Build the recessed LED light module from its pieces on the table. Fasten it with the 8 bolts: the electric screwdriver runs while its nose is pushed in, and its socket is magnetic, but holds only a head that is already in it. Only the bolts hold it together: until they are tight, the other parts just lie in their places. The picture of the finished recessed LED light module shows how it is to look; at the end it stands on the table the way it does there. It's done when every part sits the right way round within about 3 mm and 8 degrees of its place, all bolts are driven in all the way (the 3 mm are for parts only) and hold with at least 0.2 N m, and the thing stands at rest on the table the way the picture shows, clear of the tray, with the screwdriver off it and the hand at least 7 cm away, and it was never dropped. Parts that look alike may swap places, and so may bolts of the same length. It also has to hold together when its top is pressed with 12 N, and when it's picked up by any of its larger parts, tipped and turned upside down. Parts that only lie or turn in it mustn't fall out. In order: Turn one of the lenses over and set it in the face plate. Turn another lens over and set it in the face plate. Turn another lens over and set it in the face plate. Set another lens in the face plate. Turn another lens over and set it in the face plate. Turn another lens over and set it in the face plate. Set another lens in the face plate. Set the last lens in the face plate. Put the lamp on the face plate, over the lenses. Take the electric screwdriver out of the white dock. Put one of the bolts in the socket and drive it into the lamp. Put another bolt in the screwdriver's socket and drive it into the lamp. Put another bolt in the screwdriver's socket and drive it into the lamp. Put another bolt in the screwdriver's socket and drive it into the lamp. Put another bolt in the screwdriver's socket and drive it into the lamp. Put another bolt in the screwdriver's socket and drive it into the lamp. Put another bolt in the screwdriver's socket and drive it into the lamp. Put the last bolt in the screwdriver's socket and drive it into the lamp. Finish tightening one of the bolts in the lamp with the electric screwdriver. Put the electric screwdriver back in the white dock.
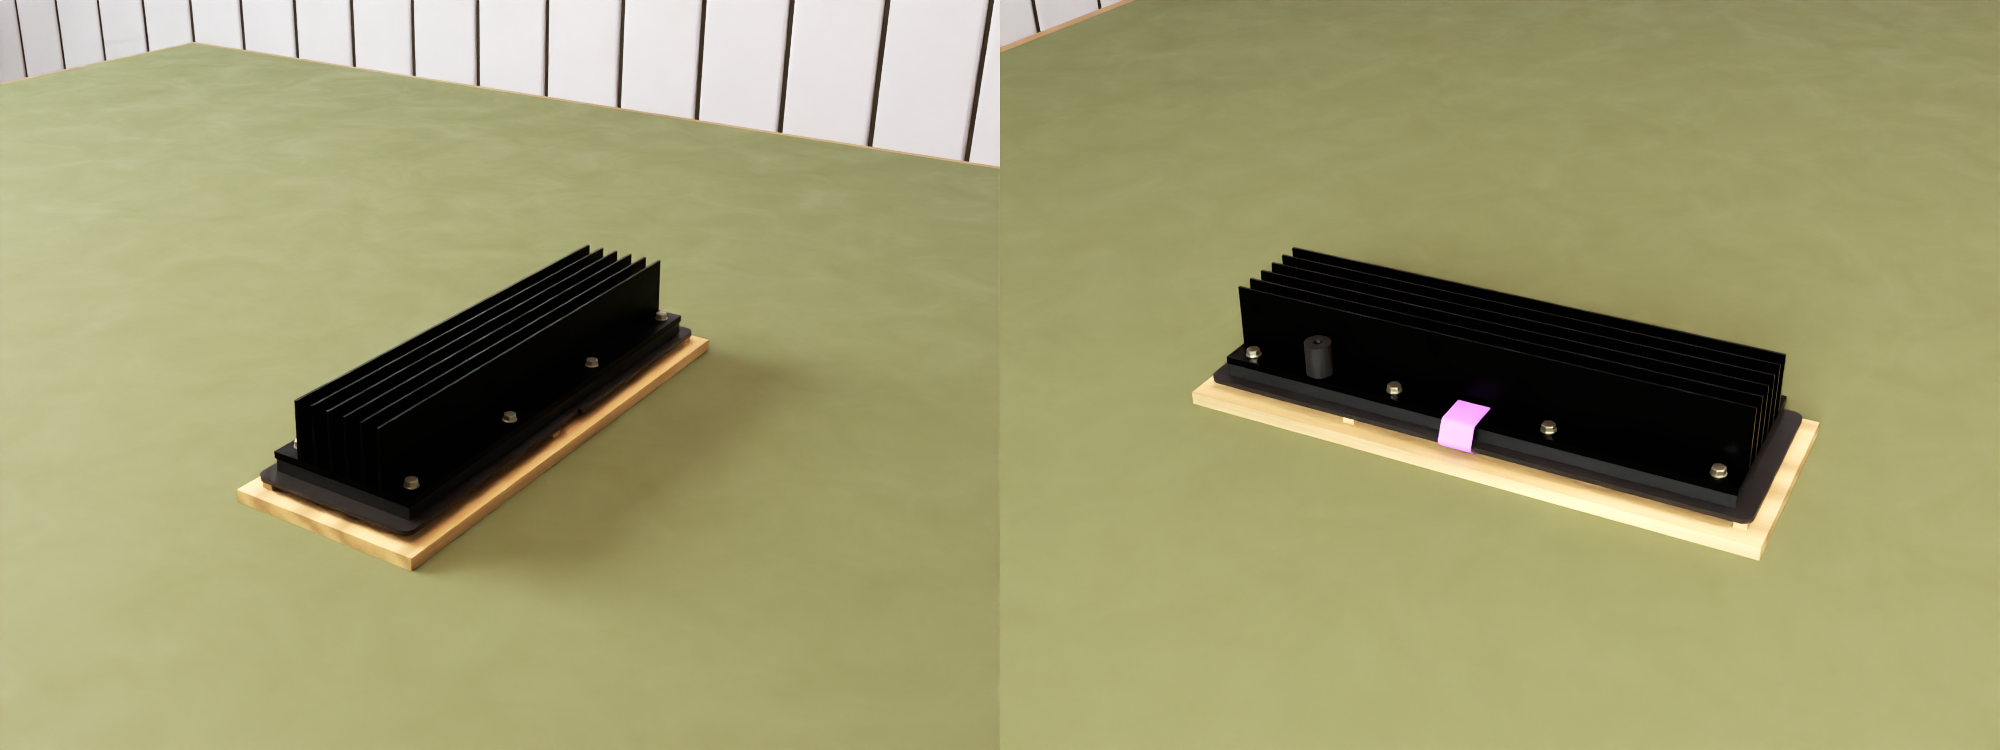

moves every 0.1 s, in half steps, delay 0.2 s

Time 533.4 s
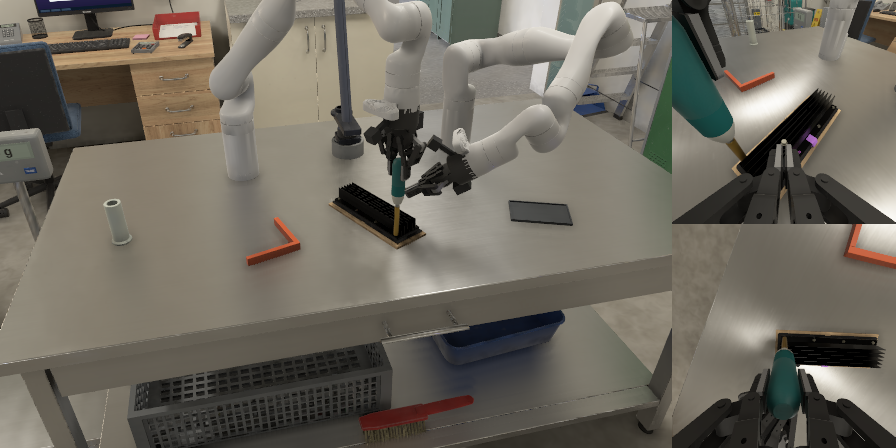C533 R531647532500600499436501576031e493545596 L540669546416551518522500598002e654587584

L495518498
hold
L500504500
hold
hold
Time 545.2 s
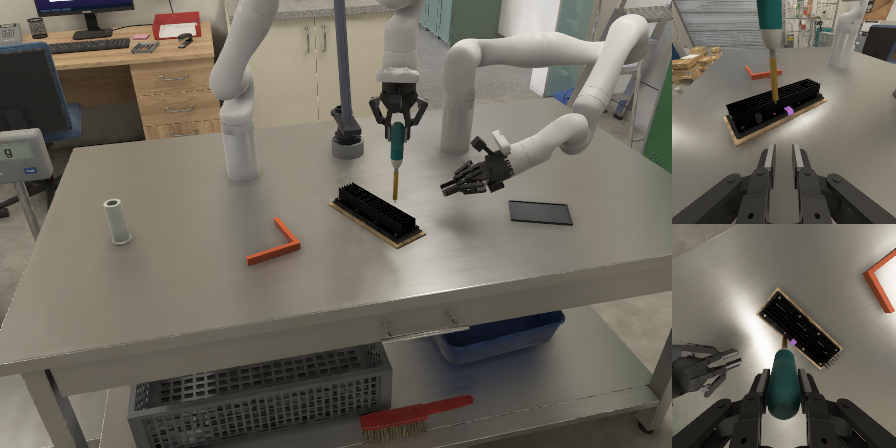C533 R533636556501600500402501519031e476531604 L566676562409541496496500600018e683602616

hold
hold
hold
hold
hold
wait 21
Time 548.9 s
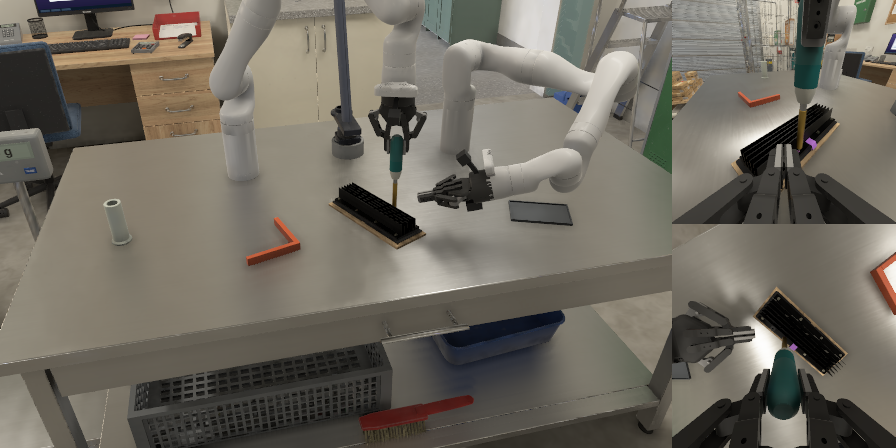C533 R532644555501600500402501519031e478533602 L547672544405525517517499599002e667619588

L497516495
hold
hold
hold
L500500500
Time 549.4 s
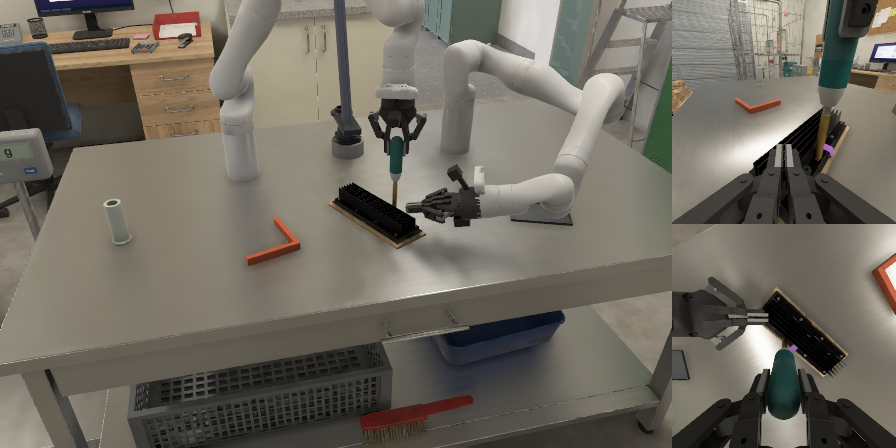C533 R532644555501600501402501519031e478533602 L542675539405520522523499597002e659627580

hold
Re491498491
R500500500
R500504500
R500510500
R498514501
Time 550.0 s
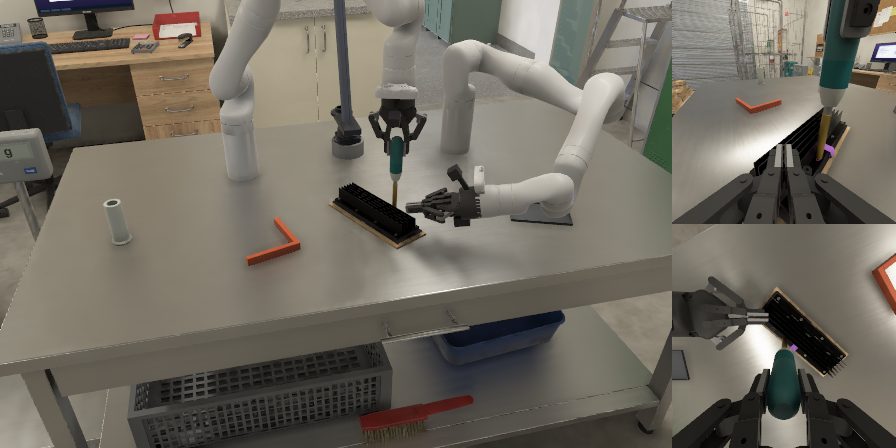C533 R532645555501600500402501519031e477533601 L542675539405520522522499597002e659627580

R498518501
R500522500
R500520500
hold
hold
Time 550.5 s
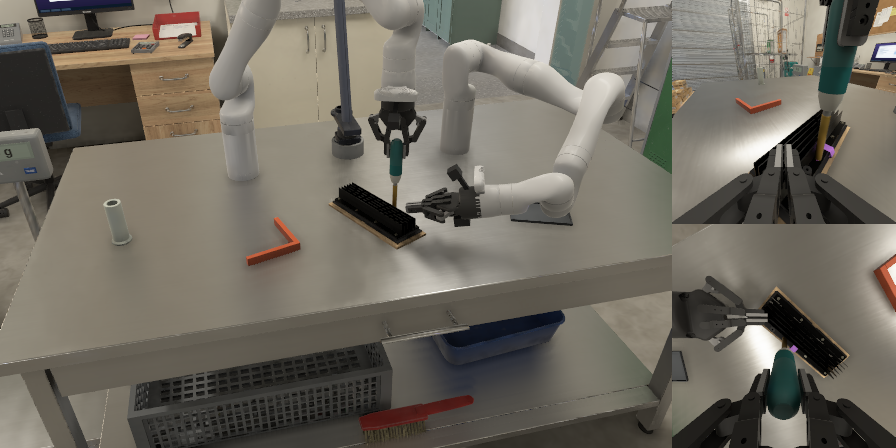C533 R532646554501600501402501519031e478534600 L542675539405520522522499597002e659627580

hold
hold
hold
hold
hold
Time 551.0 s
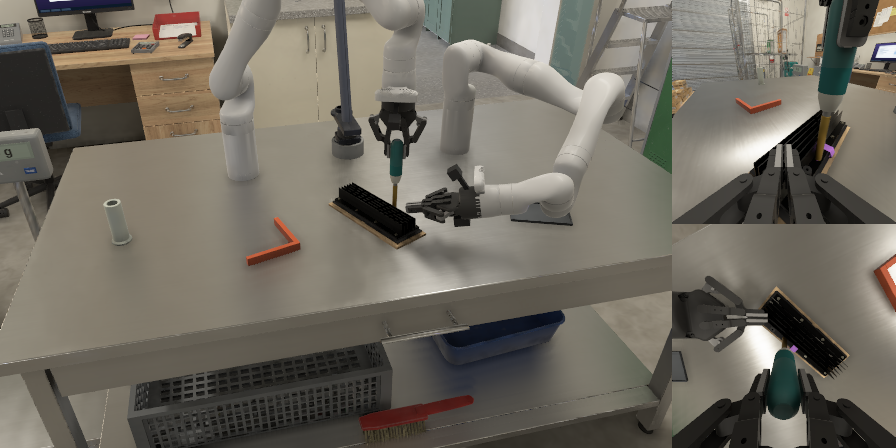C533 R532646554501600501402501519031e478534600 L542675539405520522522499597002e659627580

hold
hold
hold
hold
hold
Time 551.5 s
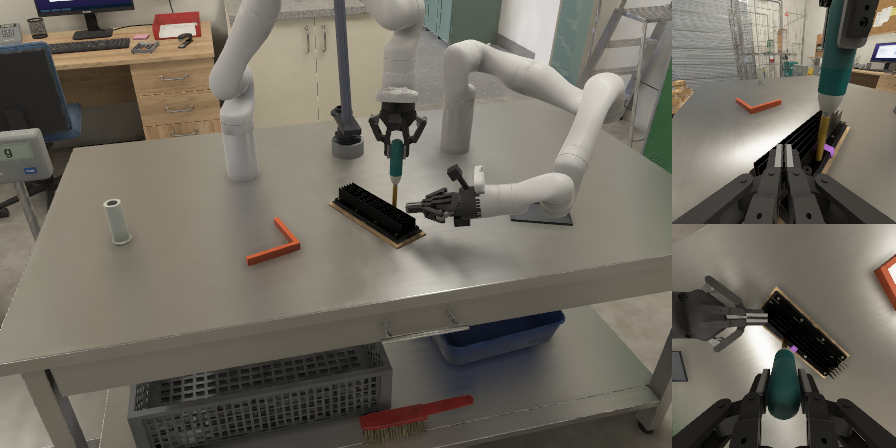C533 R532646554501600501402501519031e478534600 L542675539405520522522499597002e659627580

hold
hold
hold
hold
hold
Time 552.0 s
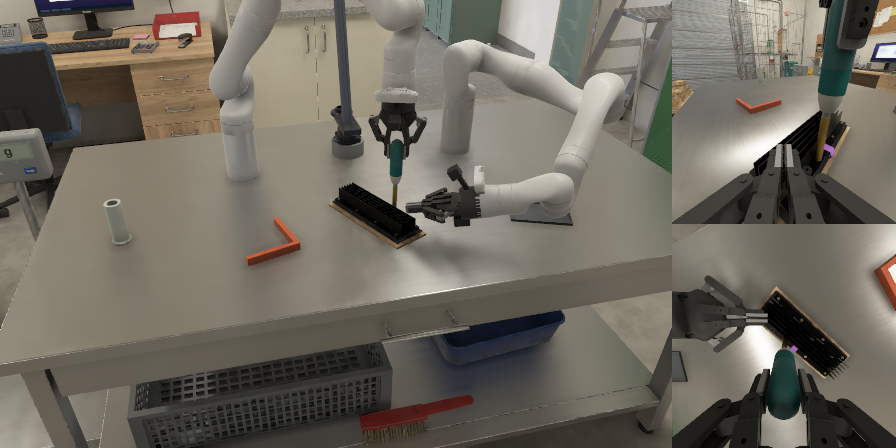C533 R532646554501600501402501519031e478534600 L542675539405520522522499597002e659627580

hold
hold
hold
hold
hold
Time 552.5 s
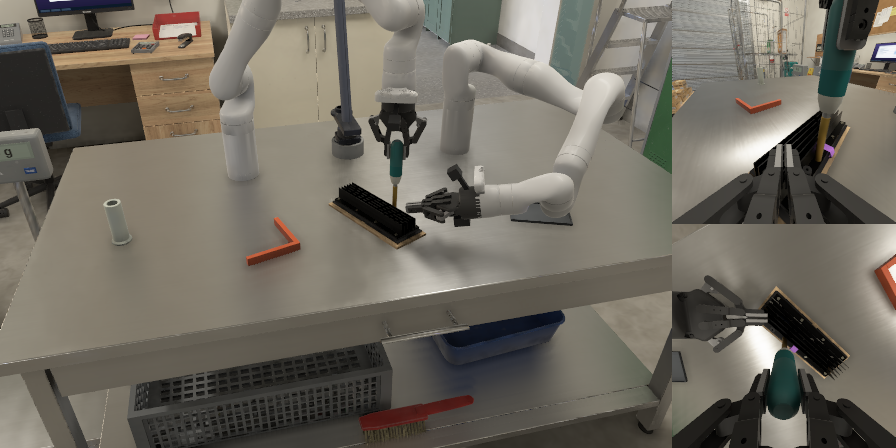C533 R532647554501600501402501519031e478534600 L542675539405520522522499597002e659627580

hold
hold
hold
hold
hold
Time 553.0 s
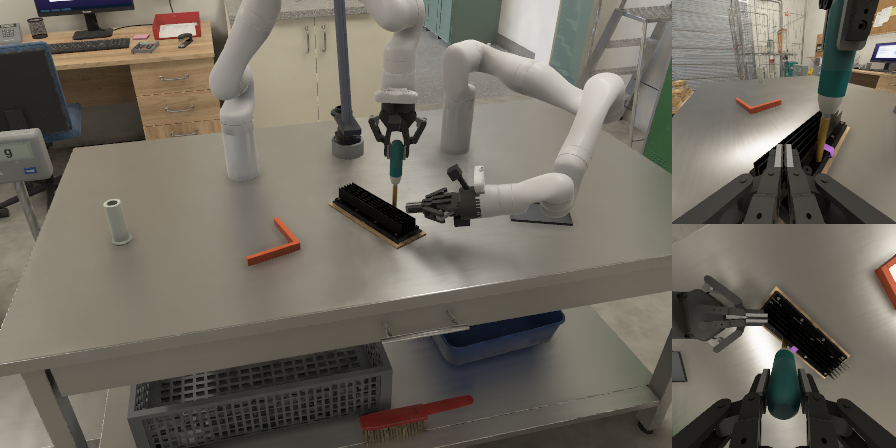C533 R532647554501600501402501519031e478534600 L542675539405520522522499597002e659627580

hold
hold
hold
hold
hold
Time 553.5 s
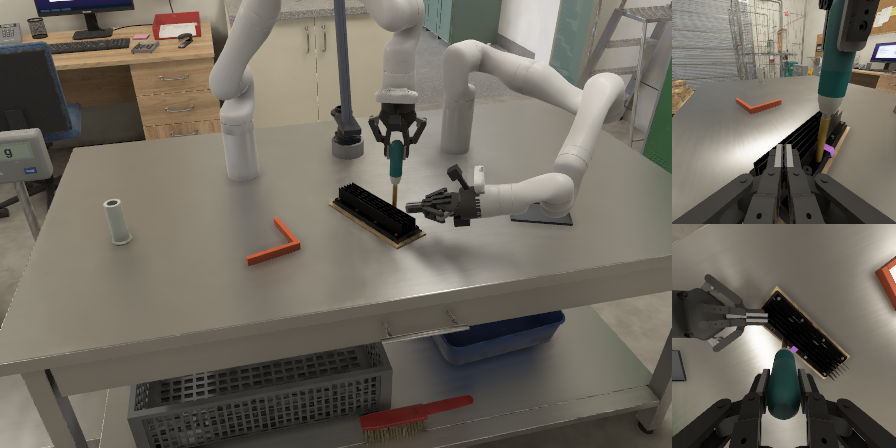C533 R532647555501600501402501519031e478534600 L542675539405520522522499597002e659627580

hold
hold
hold
hold
hold
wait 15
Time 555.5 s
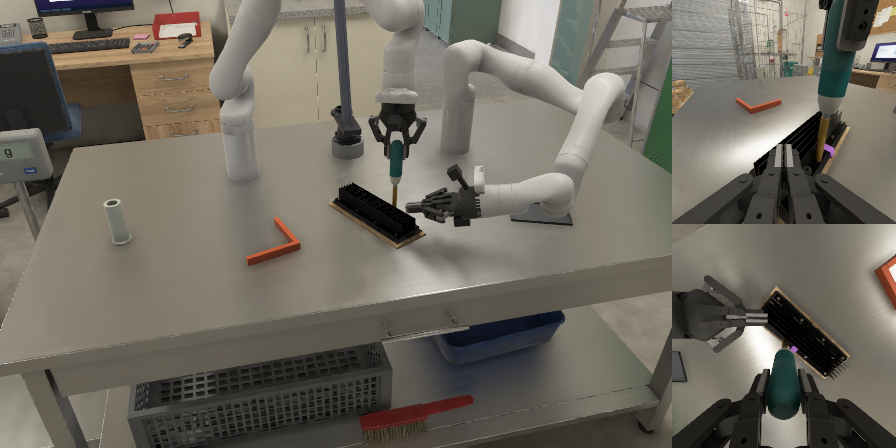C533 R532647554501600501402501519031e478534600 L542675539405520522522499597002e659627580

hold
hold
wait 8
L500502500
L500514500
L500524500
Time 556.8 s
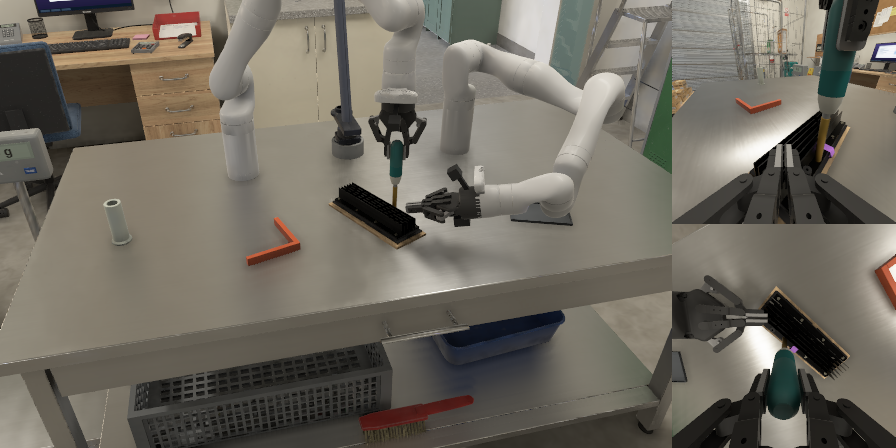C533 R532647554501600501402501519031e478534600 L542675539405520522522499597002e659627580

R501506502 L498524501
R501498502 L500514500
R500488500
R498480501
R501460502 L500506500499500498500
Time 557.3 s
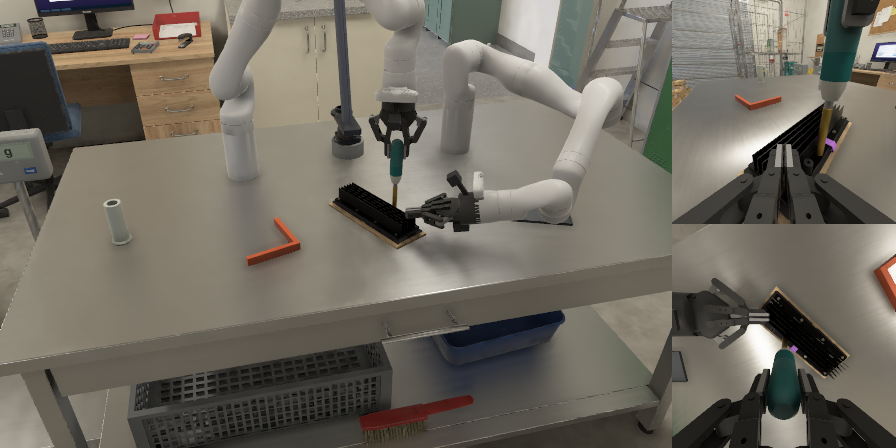C533 R533646555501600501402501519031e478534601 L541679539404520522522499597001e659629580

R501448502 L501504502
R502460504
R499474503
R501486502
hold
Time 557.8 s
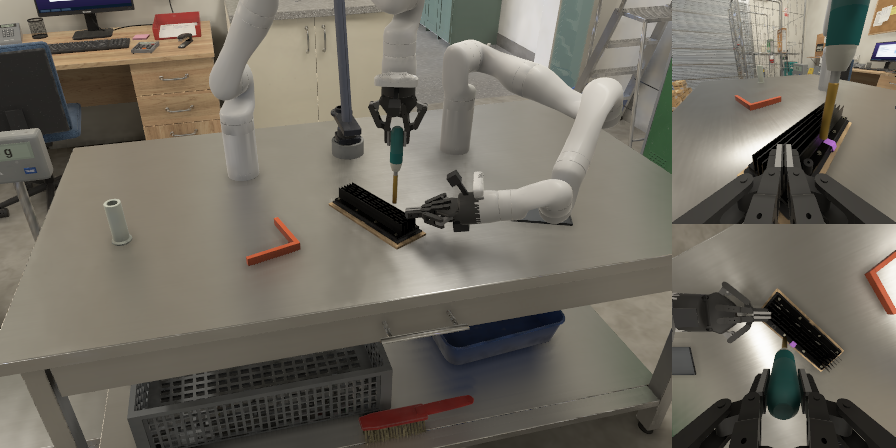C533 R532638555501600500402501519031e475532602 L541679539404520522522499597001e659629580

L500506500
L502504499
R500498500e492498493
hold
hold
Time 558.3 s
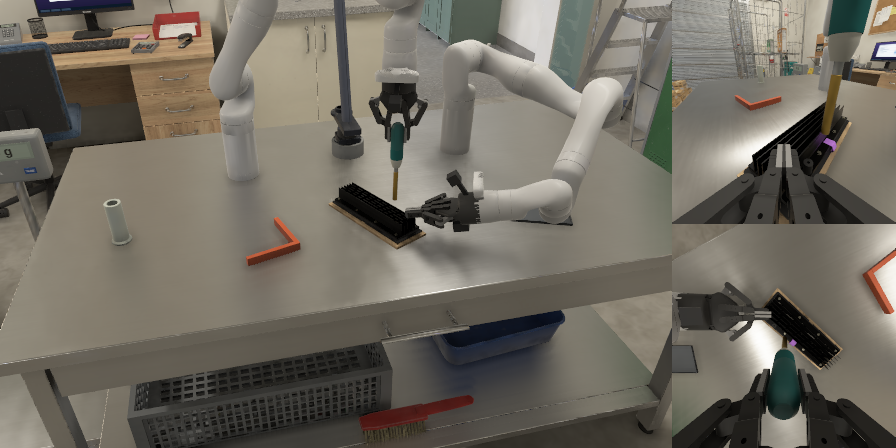C533 R533636555501600501402501519031e474531602 L541679539404520522522499597000e659629580

L500506500
hold
hold
L500504500
L500506500
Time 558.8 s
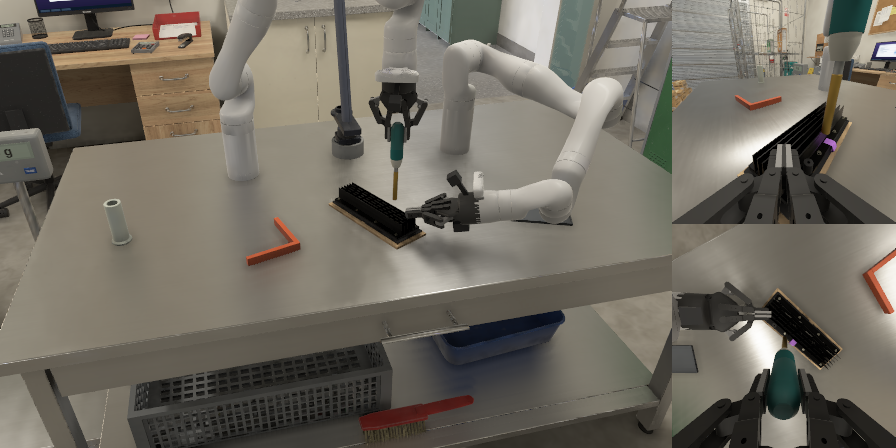C533 R533636555501600501402501519031e474531601 L541679539404520522522500597000e659629580

L500504500
hold
hold
hold
hold
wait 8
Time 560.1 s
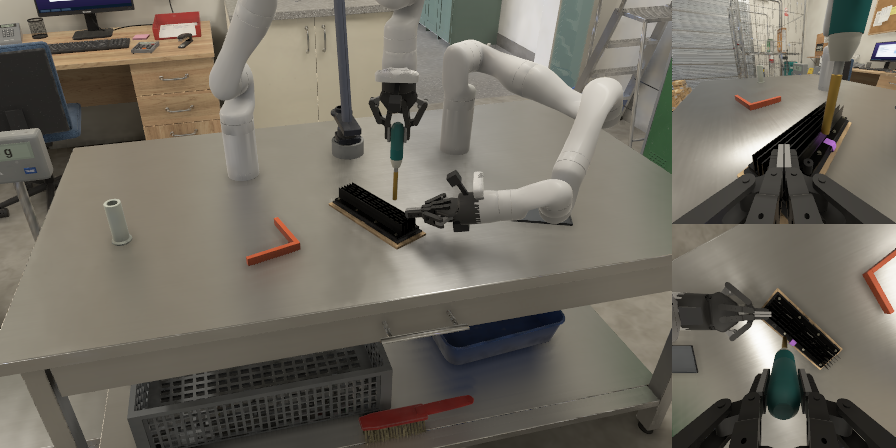C533 R533636555501600501402501519031e474531601 L541679539404520522522499597000e659629580

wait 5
R500494500 L501500502
R502484499 L500490504
R507470492 L502480519
R516454482 L509478547
R527454467 L515482577
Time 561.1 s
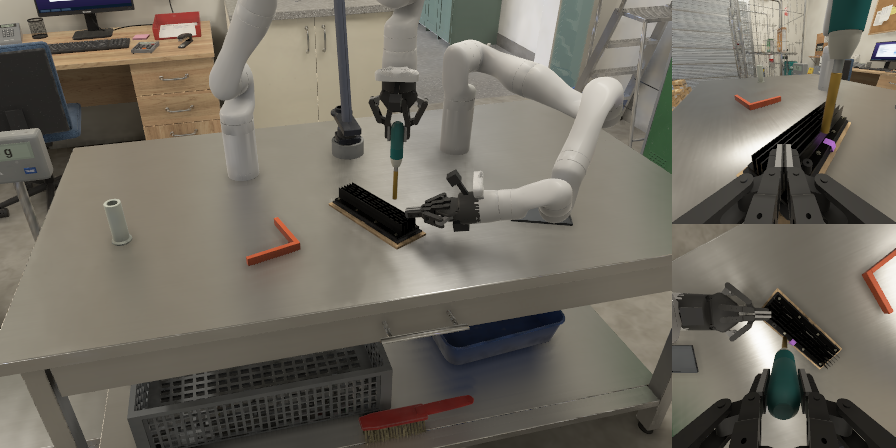C533 R533635555501600501402501519031e474531601 L541678540405520522522499597002e659629580

R544474448 L516486599
R549506441 L516484608
R538540453 L515488610
R521554474 L506490610
R510546489 L492492604498500501500
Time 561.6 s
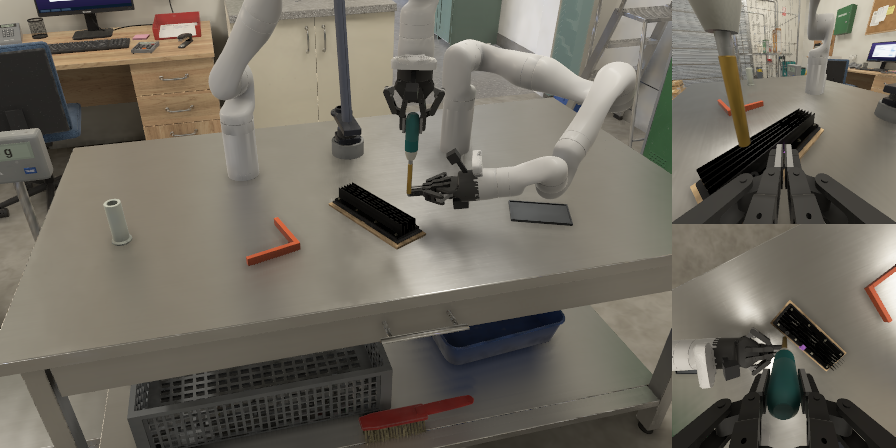C533 R541628545501600501402500519031e481537595 L544674559405520522522499597002e671623592

R502526495 L465494590
R499508498 L432492557
R500502500 L407492524
L395492494
L396498476
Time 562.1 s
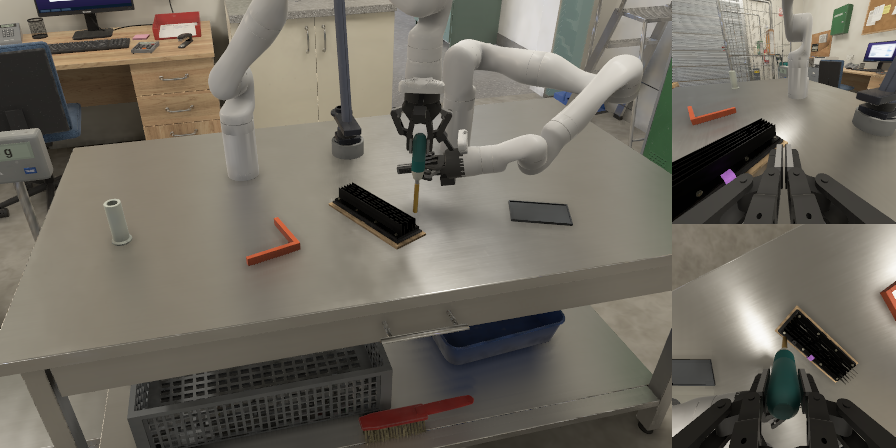C533 R544637541501600501402501519031e485541591 L535671584404520521522500598002e675624597

L404506470
L424516474
L456522486
L483524493
hold
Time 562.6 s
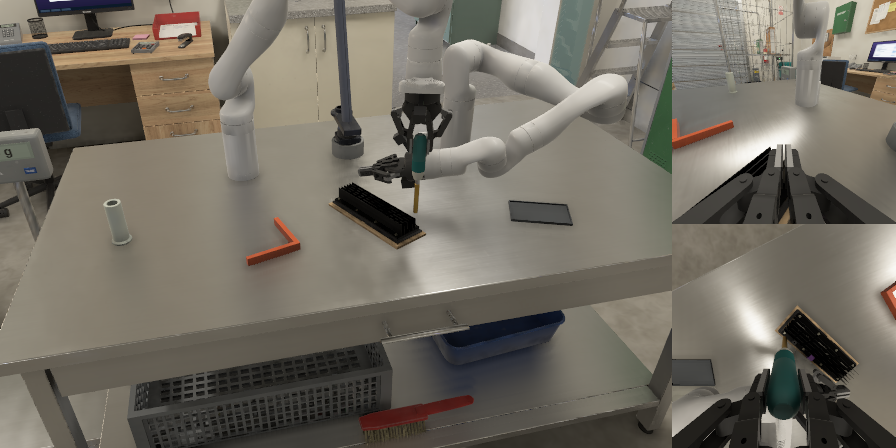C533 R544637541501600500402501519031e485541591 L512673579405520522523500597002e659630580

hold
L499500498
hold
hold
hold
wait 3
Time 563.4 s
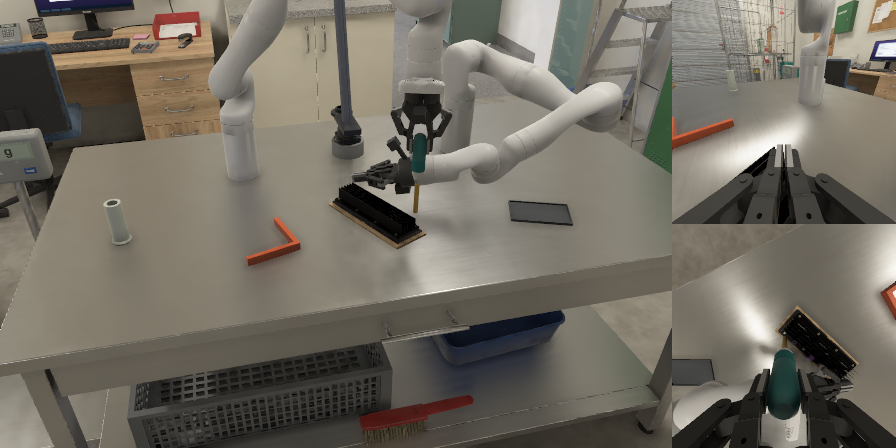C533 R544637541501600501402501519031e485541591 L511675579404520522522500598002e659632580

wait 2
R500504500
R501514497
R499526494
R499534494
R499534494
R499524498
R499512498
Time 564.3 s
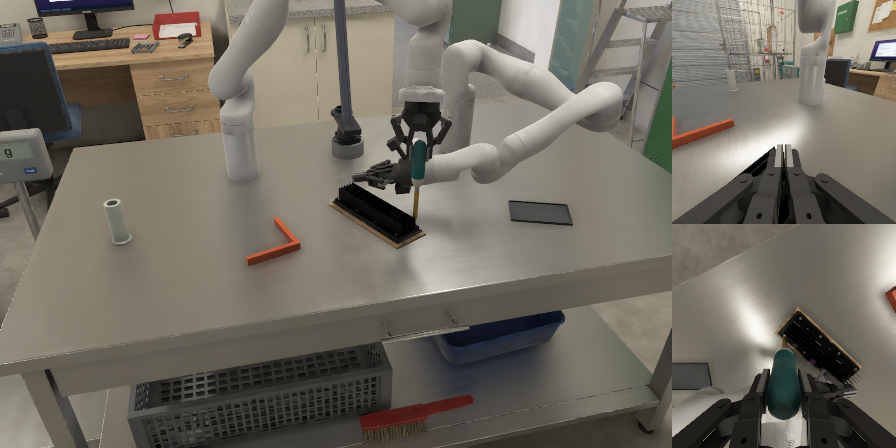C533 R544642540501600501402501519031e486542590 L511675579404520522522500598002e659632580

R500502500
hold
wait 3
R500504500
R500508500
R500512500
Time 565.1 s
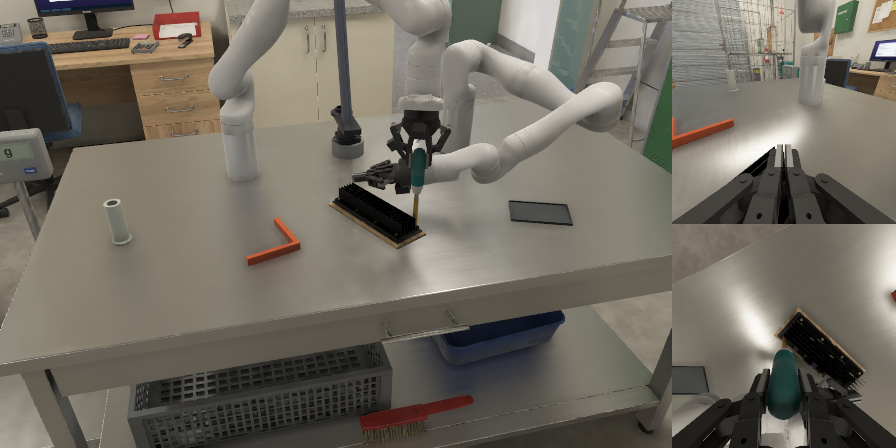C533 R544645540501600500402501519031e487543590 L511675579404520522522500598002e659632580

R500516500
R500516500
R500514500
hold
hold
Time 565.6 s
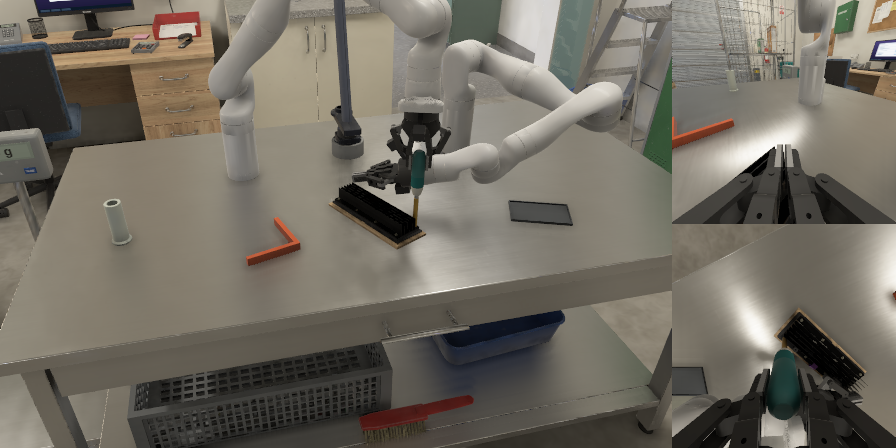C533 R544647540501600501402501518031e487543589 L511675579404520522522500598002e659632580

hold
hold
hold
hold
hold
hold
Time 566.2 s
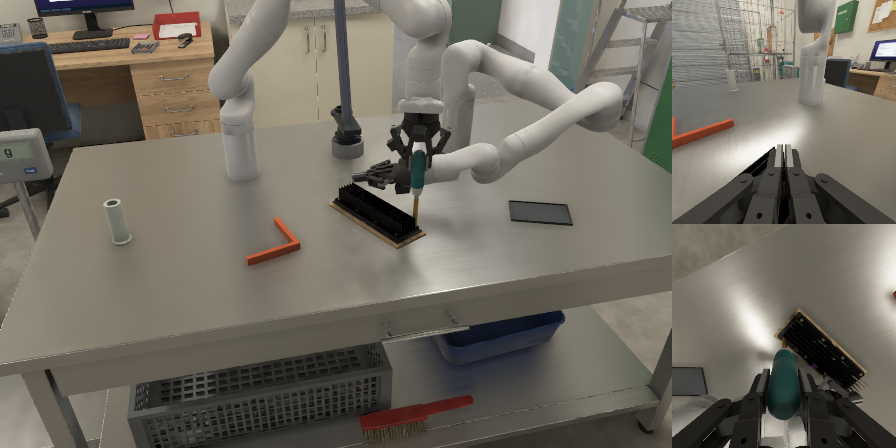C533 R544647540501600501402501519031e487543589 L511675579404520522522500598002e659632580

hold
hold
hold
hold
hold
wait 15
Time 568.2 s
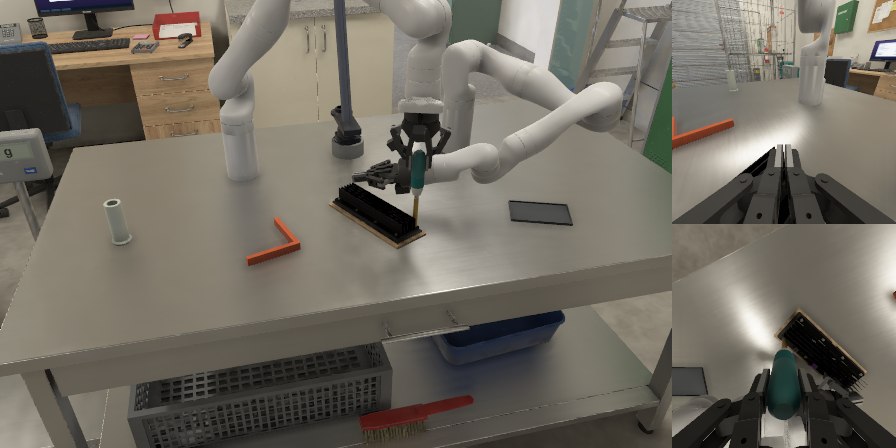C533 R544647540501600501402501519031e487543589 L511675579404520522522500598002e659632580

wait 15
L500508500
L500518500
R500506500 L500522500
R500500500 L500516500
R500492500 L500508500
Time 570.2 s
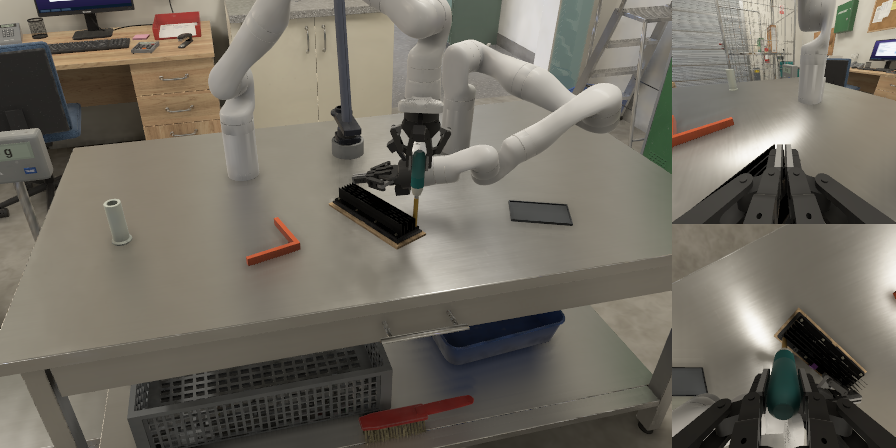C533 R544647540501600501402501519031e487543589 L511677579404520522522500598002e659633580

R500484500
R500468500
R501446502
R501446502
R501462502 L505504496
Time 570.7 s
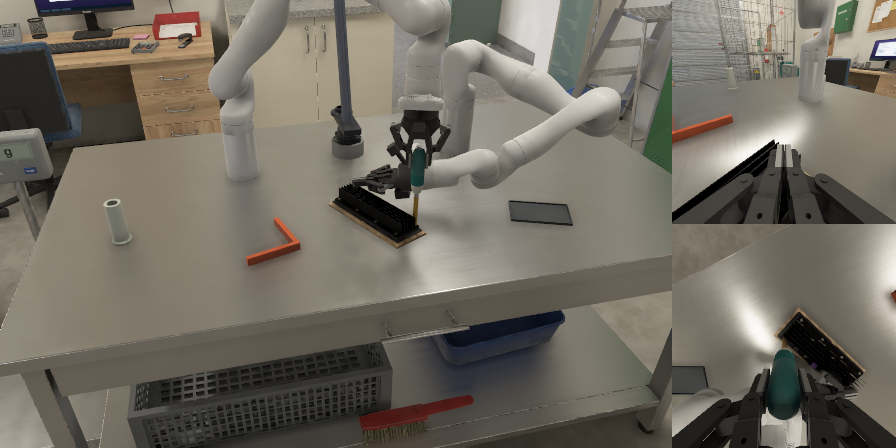C533 R543643540500600501402500519031e486542590 L511678579404519522523500597001e659635580

R499484503 L502504499
hold
hold
hold
hold
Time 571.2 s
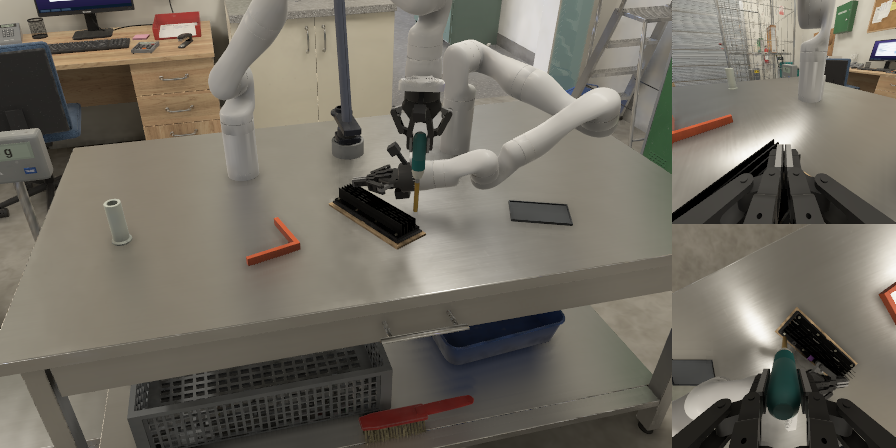C533 R544636541501600500402501519031e485541591 L511679579404519522522500597002e659635580

Re494500492 Le503516507
L500502500
hold
hold
hold
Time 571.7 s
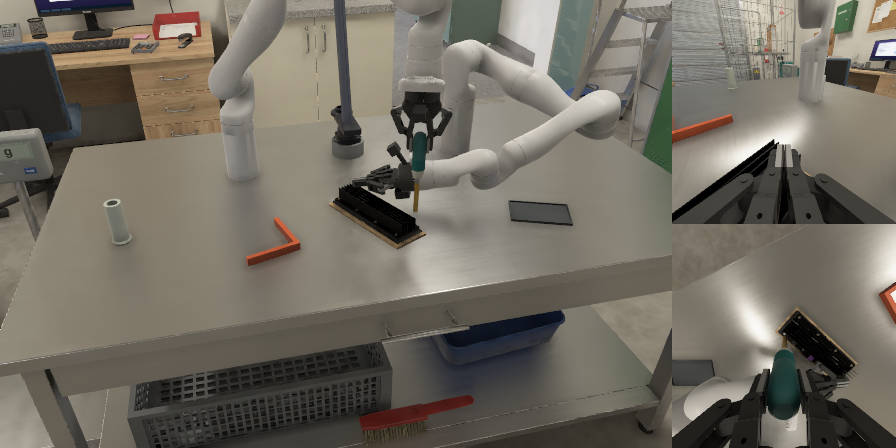C533 R544636541501600501402501519031e484541590 L511679579404520522522500597001e659637581

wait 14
R497494499 L501498502
R492486497 L501484502
R475480490500498500500 L517470499498500492500
R453480480500494500500 L542458491494500478500
R432484473500492500500 L566456484493500466500
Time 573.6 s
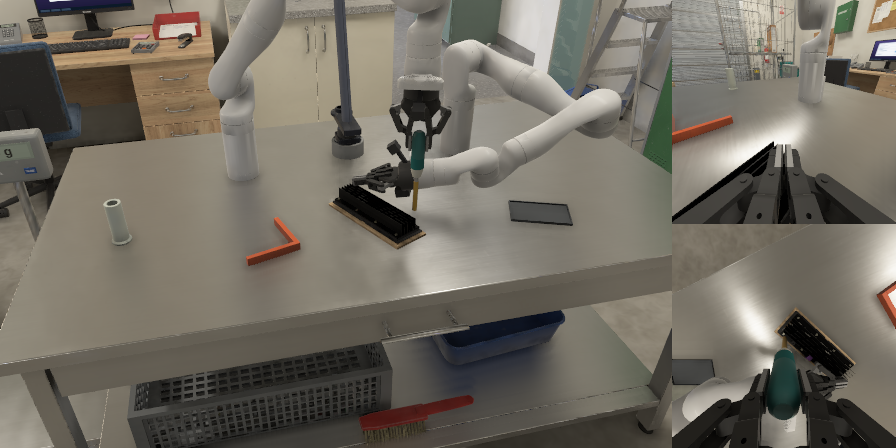C533 R542634540501600500402501519031e483540590 L511677579404520522522500597002e660637581

R424486470500490500500 L575460486491500458500
R419486465500490500500 L582468486489500454500
R417488460500490500500 L589472487488502452500
R412490455500490500500 L598474487489502450540
R409490457500488500500 L603476484489502448540
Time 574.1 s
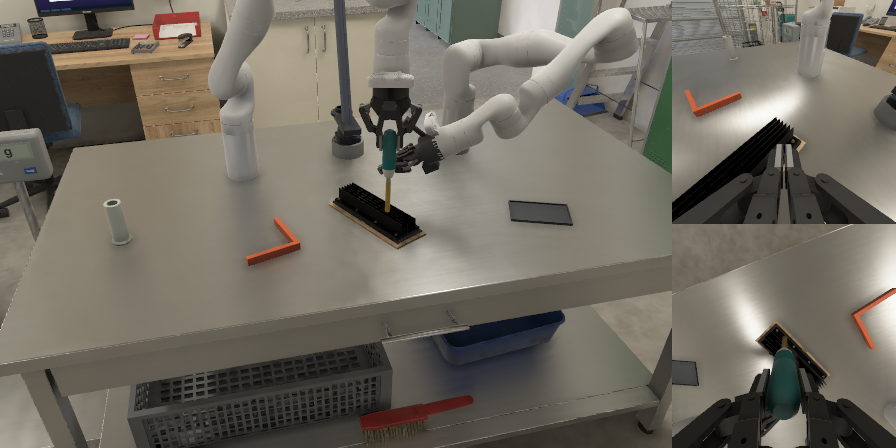C533 R524631532501600500401501510031e473535589 L530667575417553518522500598002e660591587

R402492462500488500500 L606476481488500446540
R401490463500488500500 L606474481488500446525
R398490462500488500500 L609472482489502443500
R398488462500488500500 L609472482489502443500
R397488465498488501500 L608472480489502443500
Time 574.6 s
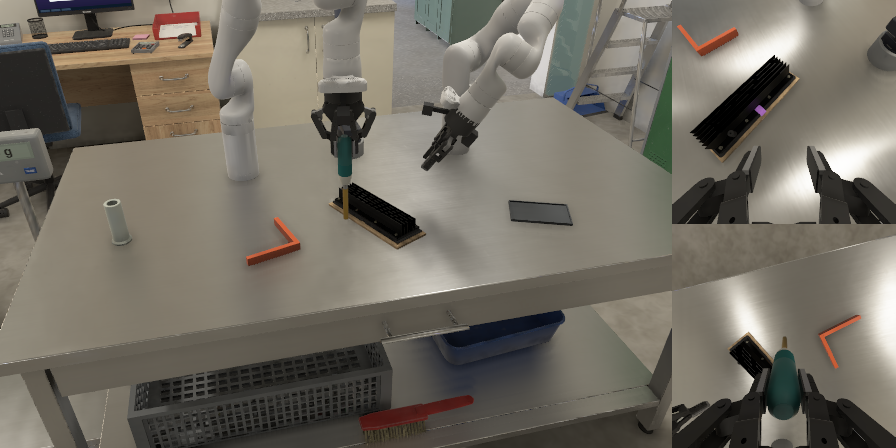C533 R496629521501600501400501498031e457529587 L560660571455589510522501598050e637542612

R397492469499488503500 L601474481490500447500
R396494476501488502500 L588474480491500453500
R395492484500488500500 L564482485493502466500
R395492488500486500500 L538492491494502478500
R395492494500486500500 L517498499
